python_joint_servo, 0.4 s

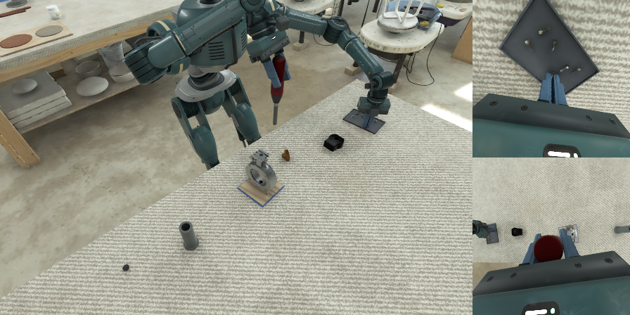R joints 113 34 -78 100 -92 95 -123, 500 -110 406, 48 8 -87, 16 -99 0, 35. L joints 74 44 -91 60 -94 74 146, 560 366 15, -1 0 -100, 77 64 0, 3. Torso joints 355. Base. Camera 973 -618 836, -56 40 -73, 63 78 -5
right.servo_j([1.965, 0.594, -1.362, 1.744, -1.608, 1.653, -2.148])
right.gripper.move(0.035)
left.servo_j([1.300, 0.762, -1.589, 1.041, -1.639, 1.298, 2.555])
left.gripper.move(0.003)
torso.move(0.355)
base.move(0.000, 0.000, 0.000)

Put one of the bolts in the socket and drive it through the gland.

right.servo_j([1.968, 0.593, -1.360, 1.742, -1.606, 1.657, -2.149])
right.gripper.move(0.000)
left.servo_j([1.357, 0.799, -1.594, 1.101, -1.610, 1.340, 2.523])
torso.move(0.354)
